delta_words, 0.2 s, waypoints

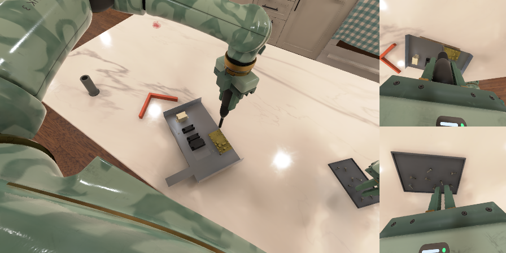R 541 566 120, -8 100 -4, 52 0 -86, 9. L 111 397 337, -1 100 0, 51 1 -86, 35. Base. Head 28 58. Camera 600, 0 85 53, 100 0 0

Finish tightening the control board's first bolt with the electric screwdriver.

R down 6 tipaway 0 open 1 L up 1 close 10 B500500500 E500500
